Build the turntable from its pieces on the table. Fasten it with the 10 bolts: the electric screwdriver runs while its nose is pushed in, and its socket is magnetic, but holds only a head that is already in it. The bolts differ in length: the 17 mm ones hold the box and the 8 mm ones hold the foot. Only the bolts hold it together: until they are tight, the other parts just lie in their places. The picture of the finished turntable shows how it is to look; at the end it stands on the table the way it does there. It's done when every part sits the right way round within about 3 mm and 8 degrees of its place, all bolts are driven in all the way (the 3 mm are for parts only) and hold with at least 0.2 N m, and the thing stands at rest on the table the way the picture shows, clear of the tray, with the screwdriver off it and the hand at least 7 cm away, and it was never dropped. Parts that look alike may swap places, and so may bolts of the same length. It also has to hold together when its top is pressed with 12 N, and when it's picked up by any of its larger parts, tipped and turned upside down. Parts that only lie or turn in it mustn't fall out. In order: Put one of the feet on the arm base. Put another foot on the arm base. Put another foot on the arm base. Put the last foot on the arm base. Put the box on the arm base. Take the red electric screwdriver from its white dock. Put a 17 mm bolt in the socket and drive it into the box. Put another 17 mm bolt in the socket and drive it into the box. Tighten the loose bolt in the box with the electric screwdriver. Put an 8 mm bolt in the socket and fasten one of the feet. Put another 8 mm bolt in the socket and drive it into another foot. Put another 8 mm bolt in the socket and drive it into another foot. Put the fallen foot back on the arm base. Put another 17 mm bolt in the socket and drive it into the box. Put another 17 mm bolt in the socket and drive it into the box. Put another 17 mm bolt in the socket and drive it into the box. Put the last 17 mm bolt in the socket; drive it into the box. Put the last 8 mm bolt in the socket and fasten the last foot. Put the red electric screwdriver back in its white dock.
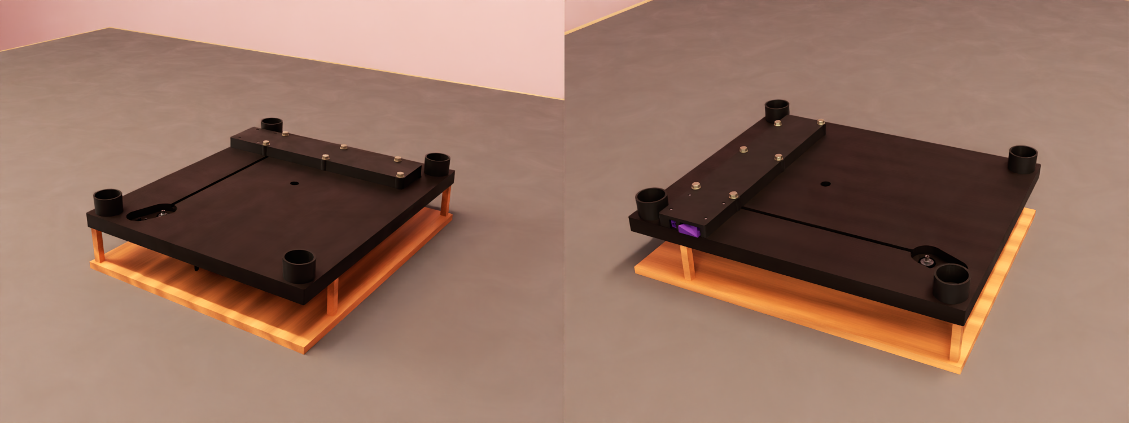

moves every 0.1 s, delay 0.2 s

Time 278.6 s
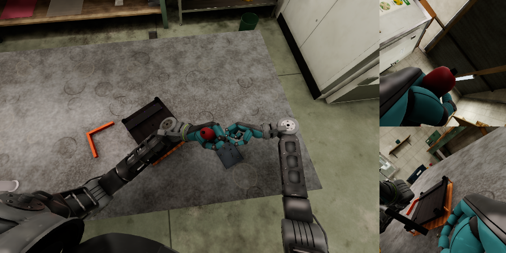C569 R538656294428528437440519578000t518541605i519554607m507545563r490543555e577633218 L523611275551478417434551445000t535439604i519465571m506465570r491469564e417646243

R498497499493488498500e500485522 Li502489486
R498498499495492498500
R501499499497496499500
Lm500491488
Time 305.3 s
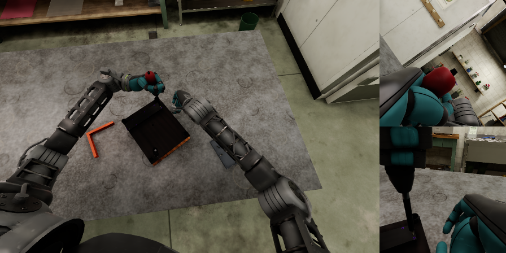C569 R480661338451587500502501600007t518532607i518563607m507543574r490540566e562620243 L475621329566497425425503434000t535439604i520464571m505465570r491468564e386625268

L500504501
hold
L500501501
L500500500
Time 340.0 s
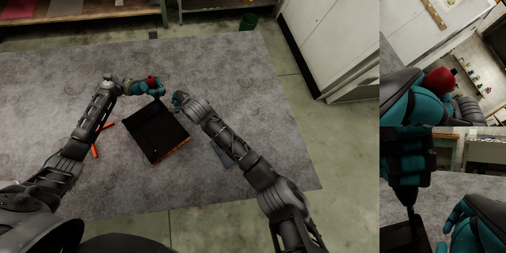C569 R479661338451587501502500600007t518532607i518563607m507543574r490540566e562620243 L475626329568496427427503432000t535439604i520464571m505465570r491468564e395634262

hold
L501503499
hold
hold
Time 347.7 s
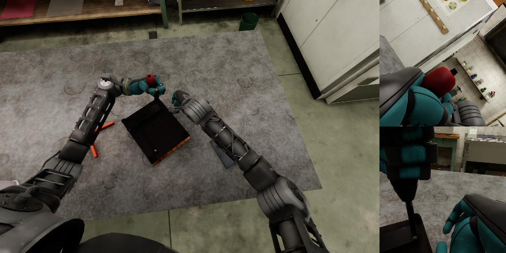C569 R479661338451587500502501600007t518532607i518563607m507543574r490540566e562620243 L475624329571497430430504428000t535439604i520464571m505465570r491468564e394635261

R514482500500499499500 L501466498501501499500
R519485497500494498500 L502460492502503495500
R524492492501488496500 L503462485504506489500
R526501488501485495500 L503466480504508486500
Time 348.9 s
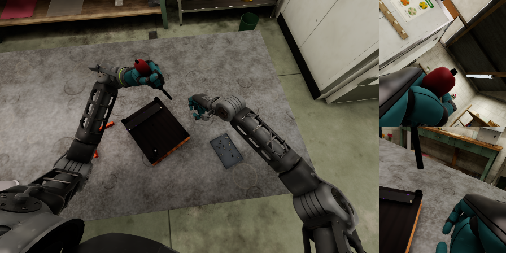C569 R503657327469594487457498590007t517531607i518562608m507543574r490540566e584612239 L477593316556484419425531442000t535439604i519464571m505465570r491468564e401637262

R523499487504483495500 Li502489486
R523499487504484496500
R522500487504484496500 L500499500501500500500
R522501486505483496500
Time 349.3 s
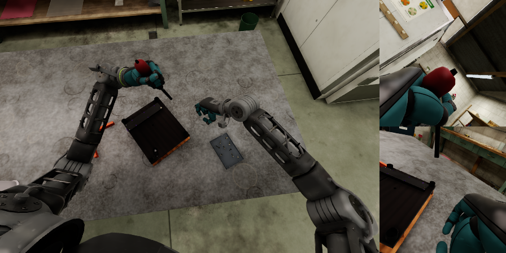C569 R513658321479597486436497577006t518532607i518562608m507543574r490540566e590609236 L477593317556483419425530441000t535439604i519464571m505465570r491468564e401637262

R522501486505483497500
R523507487505483497500
R523514487505483497500
R523524487505484498500
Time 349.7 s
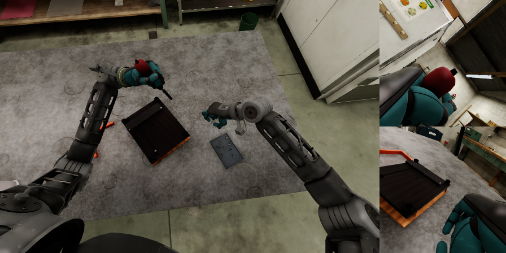C569 R523658315487599489419496558006t518532607i518562608m507543574r490540566e596608231 L477593317556483419425531441000t535439604i520464571m505465570r491468564e401637262

R522532487505485498500e505506488 Lr500490491
R518533489505487499500
R514528492504490499500
R508518496502494499500
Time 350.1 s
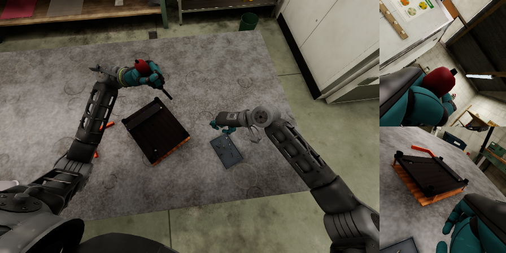C569 R533667310493600495407495537006t518532607i518562608m507543574r490540566e598610226 L477593317556483419425531441000t535439604i520464571m505465570r491468564e401637262

R503508498501497499500
hold
R500500501500500500500 Lr499490491
hold
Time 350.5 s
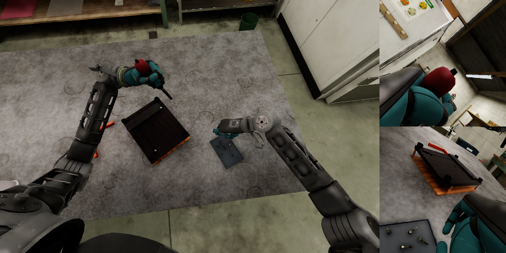C569 R537675307494600498404495527006t518532607i518562608m507543574r490540566e598612224 L477593317556483419425531442000t535439604i520464571m505465570r491468564e401637262

hold
R500499500
hold
hold
hold
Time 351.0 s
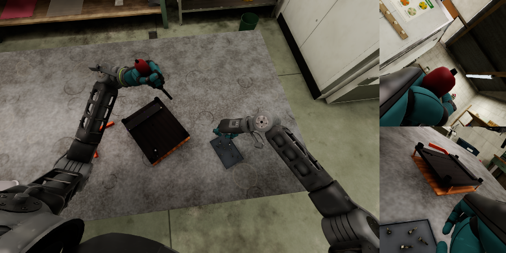C569 R537675307494600498404495527006t518532607i518562608m507543574r490540566e598612224 L477593317556483419425531442000t535439604i520464571m505465570r491468564e401637262

hold
hold
hold
hold
hold
hold
hold
Li502490485
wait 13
Lr499490490
hold
hold
Li502489486m501491487
Lr499490491
hold
hold
hold
hold
hold
Lm500491488
hold
hold
R499504498
R497509494500499500500
R496515490
R495518489500499500500
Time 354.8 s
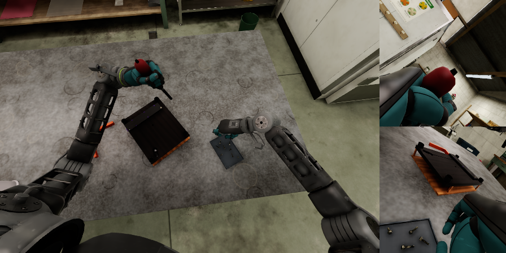C569 R537676307494600498404495527006t518532607i518562608m507543574r490540566e598612224 L477593317556483419425531442000t535439604i520464571m506466570r491469563e401637262

R496517492500499500500
R498513496
R499509499 Lm500491488
R499505500 Li501489486
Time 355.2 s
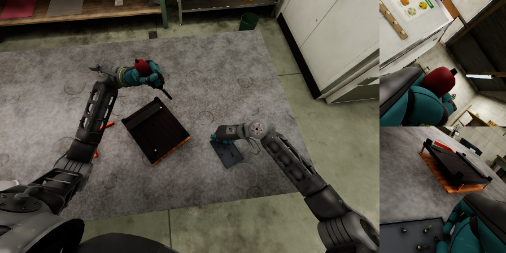C569 R535683303494600498403495525006t518532607i518562608m507543574r490540566e597615222 L477593317556483419425531442000t535439604i520464571m506466570r491469563e402637262

R499503500
hold
Lr499489492
Rt500499501
R500502499
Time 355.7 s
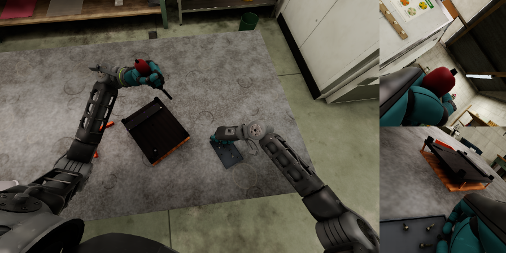C569 R535685303494600498403495525005t518533606i518562608m507543574r490540566e596616222 L477593317556483419425531442000t535439604i519464571m505466570r491469563e401637262

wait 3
Rt500500501i500499500
R499503500t500503500i500497499m500500499r500500499 Li502489486
R499504499t501505498i501495497m500500497r500500497 Lr500490491
R499505499t500506498i501494497
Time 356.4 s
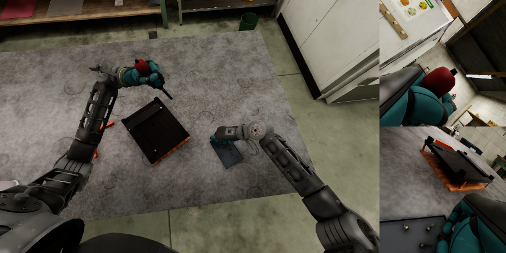C569 R535685303494600498403495525005t518533606i518562608m507543574r490540566e596616222 L477593317556483419425531442000t535439604i519464571m505465570r491468564e401637262

Rm500500497r500500497
Rt500502500i500498500m500500497r500500497
Rt500501501i500499501m500500497
R499503499t500501501i500498501m500500497r500500497
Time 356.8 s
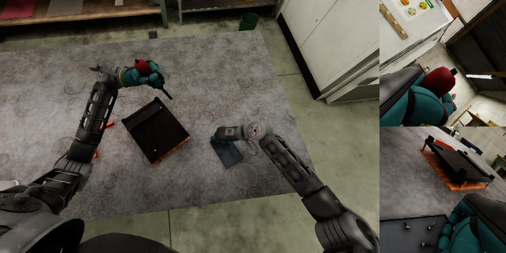C569 R535686303494600498403495525000t518539603i519555604m507543570r490541562e596617222 L477593317556483419425531442000t535439604i520464571m505465570r491468564e401637262

R499504500t500502501m500500497
Ri500498500m500500497r500501497
Rt500503500m500500497r500501497
Ri500498500m500501498 Lr499490490
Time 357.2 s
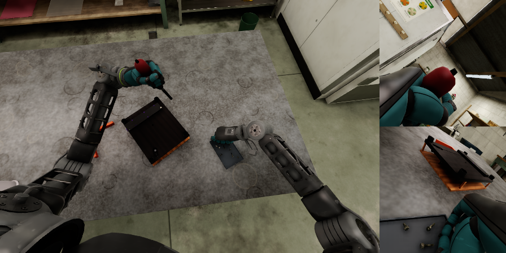C569 R535686303494600498403495525000t518540603i519554605m507543566r490541559e596617222 L477593317556483419425531442000t535439604i520464571m505465570r491468564e401637262

R499503499m500501498r500501498
hold
R499502499i500497500m500501499r500501499 Lr499490491
hold
R499501499t500504499
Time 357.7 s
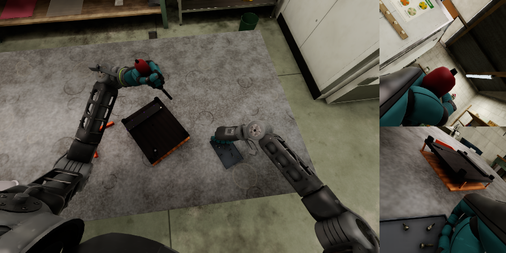C569 R535685303494600498403495525000t518540604i519554605m507544563r490542556e596617222 L477593317556483419425531441000t535439604i520464571m505465570r491468564e401637262

hold
R499500499i501496499
Li502490485
Rt501502500i501498499m500500501r500500501
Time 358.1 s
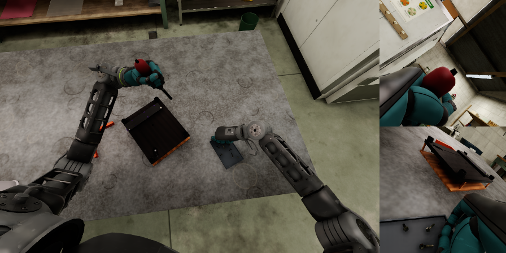C569 R535685303494600498403495525000t517541604i519554606m507545563r490543555e596616222 L477593317556483419425531442000t535439604i520464571m505465570r491468564e401637262

Rm500500502r500500502
Ri500498499m500499503
Rr500499502
Rm500499502r500499502
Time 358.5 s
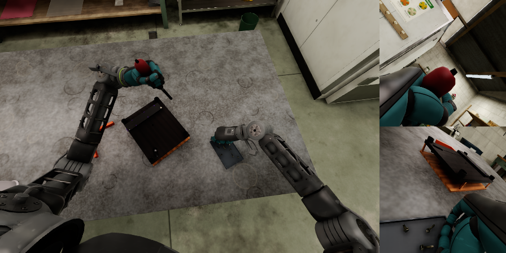C569 R535685303494600498403495525000t518541605i520554607m507545564r490543557e596616222 L477593317556483419425531442000t535439604i520465571m505465570r491468564e401637262

Rt501501500
hold
R500500500r500500501
hold
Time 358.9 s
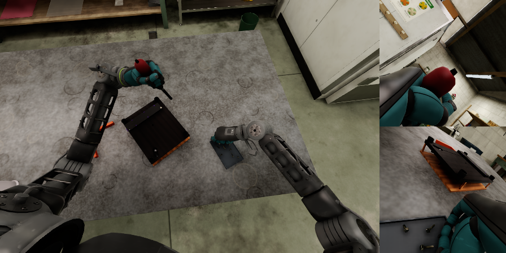C569 R535685303494600498403495525000t518541605i519554607m507544566r490542559e596616222 L477593317556483419425531442000t535439604i520465571m505465570r491468564e401637262

R500499501t500502499
R500498501t500503499i500497498
R500496501i500496498m500501499r500500499
R500494501t501504498i501495497r500501498
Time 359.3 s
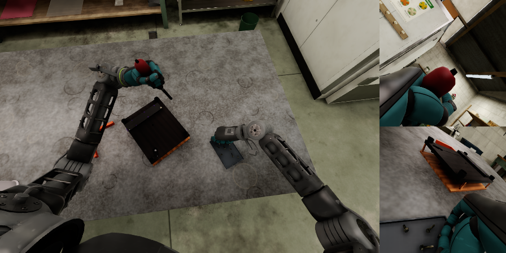C569 R535685303494600498403495525000t518541605i519554607m507544566r490542560e596616222 L477593317556483419425531442000t535439604i520465571m505465570r491468564e401637262

R501493501t501505498m500501498
R501493500m500500498r500501498e504494501 Li502489486
R501495500
Rm500500498r500500498
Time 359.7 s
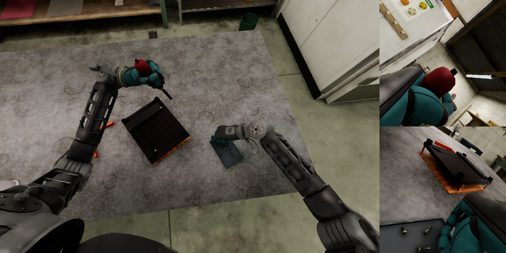C569 R535682303494600498403495525000t518541605i519554607m507545565r490543558e597616222 L477593317556483419425531442000t535439604i520465571m505465570r491468564e401637262

R499500500
hold
hold
hold
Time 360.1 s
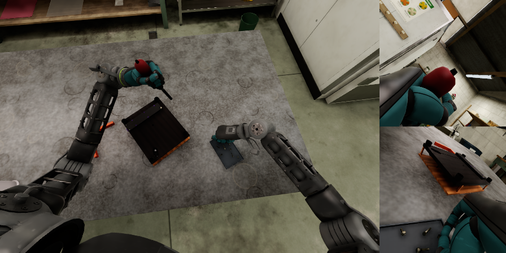C569 R535682303494600498403495525000t518541605i519554607m507545563r490543556e598615222 L477593317556483419425531441000t535439604i520464571m505465570r491468564e402637262

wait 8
Lr499490492
Li501489486
hold
hold
hold
Lr499490491
hold
hold
hold
hold
hold
Li502490486
hold
hold
hold
hold
R500497500
R500488500
R501479500499501500500
R502477501494505502500 Lr500490491
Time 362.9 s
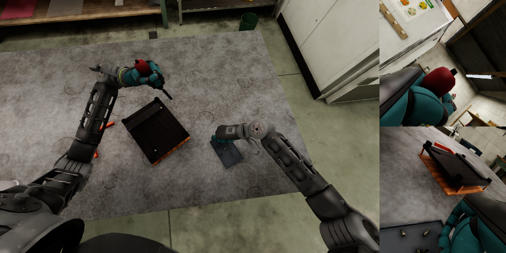C569 R535681303494600498403495525000t518541605i519554607m507545562r490543556e598614222 L477593317556483419425531442000t535439604i520464571m505465570r491468564e402637262

R502480501490509504500
R502486501488511505500
R502492500487511506500
R502494499487511506500
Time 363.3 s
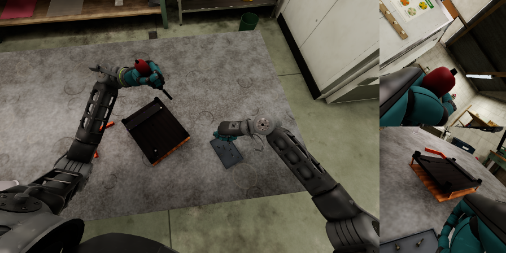C569 R535672302490599489406494534000t518541605i519554607m507545562r490543556e600612222 L477593317556483419425531441000t535439604i520464571m505465570r491468564e401637262

R502495499487512506500
R503495499488512507500 Lr499490491
R503495498489511508500 L502500498
R502495497489511508500 L509503491501500499500
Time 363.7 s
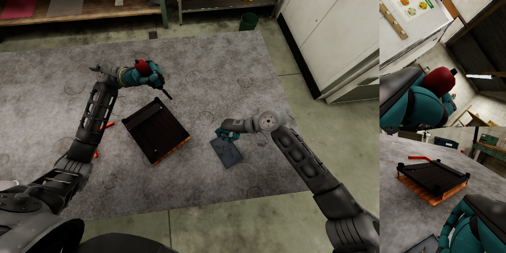C569 R536669301478594473414494551000t518541605i519554607m507545562r490543556e600612222 L477593317556483419425531441000t535439604i520464571m505465570r491468564e402637262

R502495497489512509500 L518506483502500498500e505506489
R504495497490512509500 L527508476502500497500
R504495497490511509500 L531509472502500496500
R504495498491511510500e504502491 L533510468503500495500
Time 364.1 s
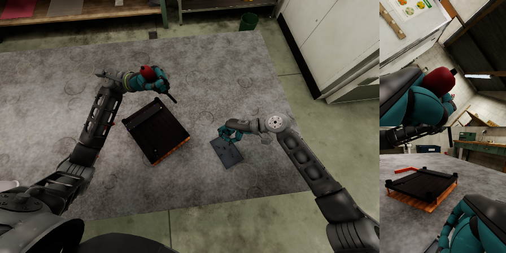C569 R536666300461584464425494566000t518541605i519554607m507545562r490543556e600613220 L482595312556483419426533442000t535439604i520464571m505465570r491468564e403639259

R503496498491512511500 L533511465503500496500
R502496497491512511500 L533512467503499496500
R502495497492511511500 L533512469503499496500
R503495497493511511500 L534512471503500496500e514505484
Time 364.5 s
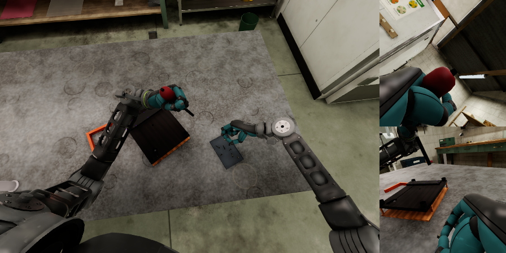C569 R537664299442572461439494579000t518541605i519554607m507545562r490543556e602614215 L496599298555482418428540443000t535439604i520464571m505465570r491468564e409643250

R503495497493512512500 L534511471503500496500e506502491
R503496497494512513500 L534511469503500496500m500492487e504501492
R502497496495511513500 L532511469503499496500e502501495
R502497496495511513500 L530513475503499497500e502501500
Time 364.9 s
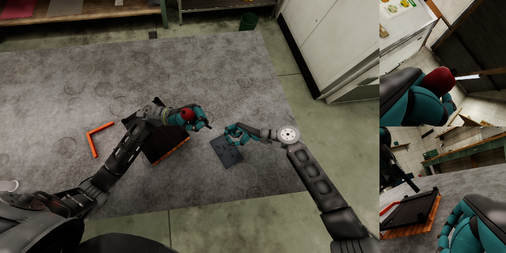C569 R537661298425556466454494589000t518541605i519554607m507545562r490543556e603617209 L511605285554481418431547444000t535439604i520464571m505465570r491468564e415646242

R502497496495511512500 L525515484502500498500e502500505
R502496498496509510500 L516514493
R501497499498507508500 L508511499
R500499500499504504500 L503506501
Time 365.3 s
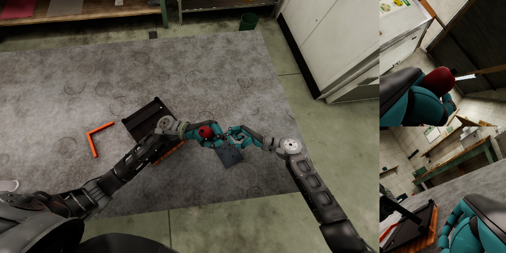C569 R538659296411539475471493595000t518541605i519554607m507545562r490543556e602621201 L523610275553480417434551445000t535439604i520464571m505466570r491468564e417646242

hold
Ri501494497
hold
hold
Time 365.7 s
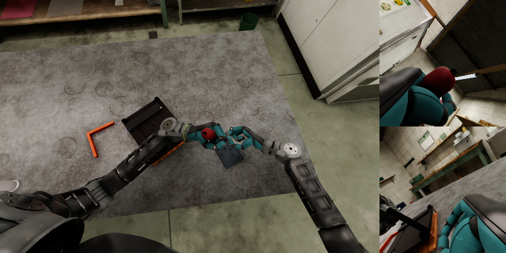C569 R537658296408534479476493597000t518541605i519554607m507545562r490543556e602622198 L524613275553480418434551445000t535439604i520464571m505466570r491468564e418646242

Rt500505497 L500499500501500500500
Lm501491488
hold
hold
Lm500491488
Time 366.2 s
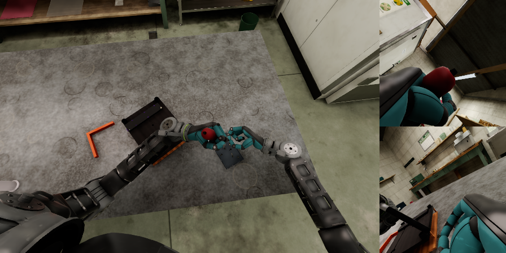C569 R538658296408534479476493597000t518541606i519553607m507545562r490543556e602622198 L524613275553480418434552445000t535439604i520464571m506466570r491468564e418646242

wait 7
Li502490485
hold
hold
Lr498490491
hold
Ri501495496
hold
Lr499490491
hold
hold
Lr500490491
Rt500504498
hold
Li501489486
hold
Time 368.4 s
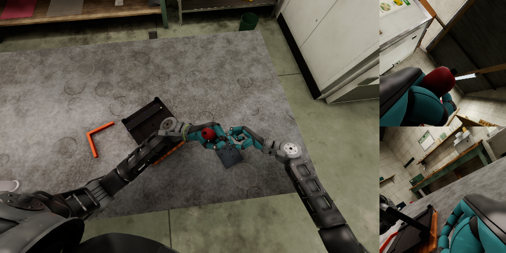C569 R538658296408534479475493597000t518541605i519554607m507545562r490543556e602622198 L524613275553480417434552445000t535439604i520465571m506466570r491468564e418646242

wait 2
R500499500498497500500
R499499500496494499500 Lm500491489
R499499501494490498500
R498499501493487498500
R499498502492486498500
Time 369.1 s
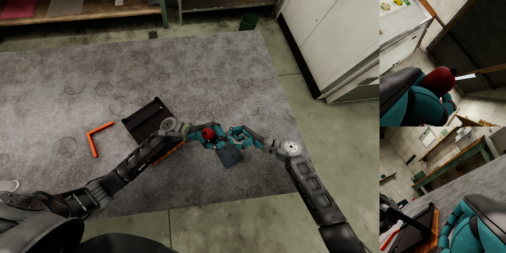C569 R538658296410534474472496596000t518541605i519554607m507545562r490543556e602621200 L524613275553480418434552445000t535439604i519464571m506465570r491468564e418646242

R499498501491485497500 Li502489486
R499498501491485497500 Lr499490491
R499498501492486497500 Lm500491488
R499499501492486497500
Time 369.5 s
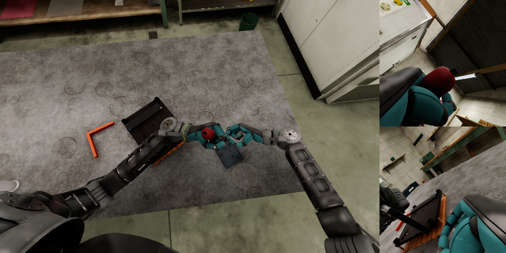C569 R537657295418532453453509588000t518541605i519554607m507545562r490543556e600619211 L524613275553480418434552445000t535439604i519464571m505465570r491468564e418646242

R499499501492485498500
R499499501492485498500
R499499501492486497500
R499499501493488497500
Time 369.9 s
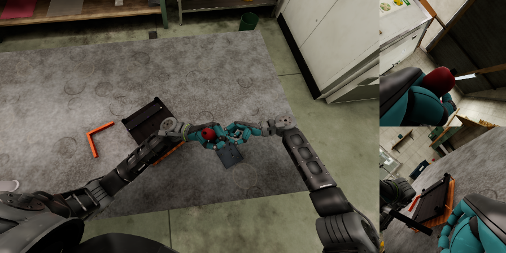C569 R538657295431528433436521574000t518541605i519554607m507545562r490543556e595616224 L524613275553480418434552445000t535439604i520464571m505465570r491468564e418646242

R499499500495491498500 L500500500
R500499500497494499500
hold
hold
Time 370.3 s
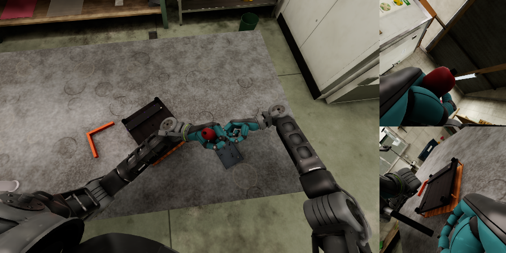C569 R538656295445522419425530559000t518541605i519554607m507545562r490543556e588613235 L524613275553480417434552445000t535439604i520464571m505465570r491468564e418646242

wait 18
Lm500492487
hold
hold
hold
R499499501
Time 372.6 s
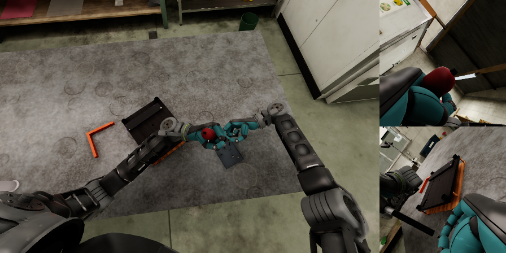C569 R538656295447522418424531557000t518541605i519554607m507545562r490543556e587612236 L524613275553480417434552445000t535439604i520464571m505466570r491468564e418646242

R499497501
R499496501e504497500
R499496500
Lm501491488
R499498500
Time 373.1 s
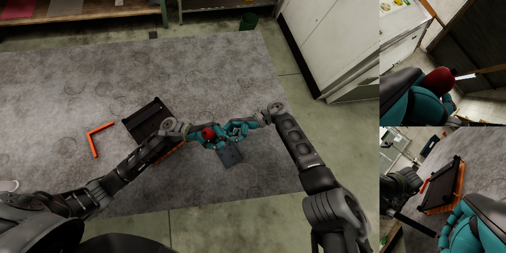C569 R538655295447522418424531557000t518541605i519554607m507545562r490543556e588611236 L524613275553480418434552445000t535439604i520464571m505466570r491468564e418646242

hold
R499500500
R499500500
R499499500 Lm500491488
R500498500
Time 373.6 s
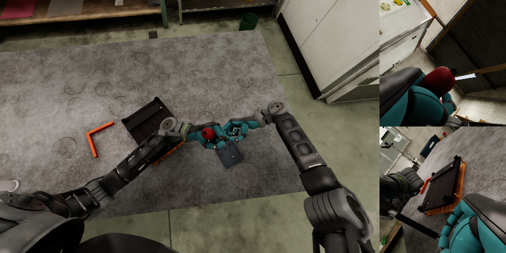C569 R537654295447522418424531557000t518541605i519554607m507545562r490543556e589611236 L524613275553480417434552445000t535439604i520464571m506466570r491468564e418646242

R500498500
R499498501
Li502490485
R499499500
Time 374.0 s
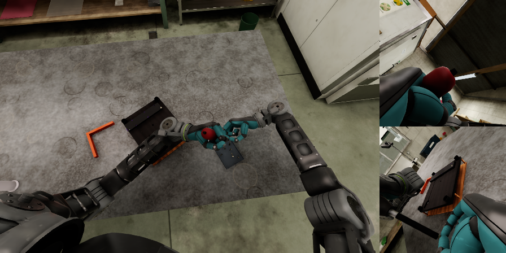C569 R537653295447522418424531557000t517541605i519554607m507545562r490543556e589611236 L524612275553481417434552445000t535439604i520464571m506465570r491468564e418646242

hold
R500499499
R501498499
R500499500
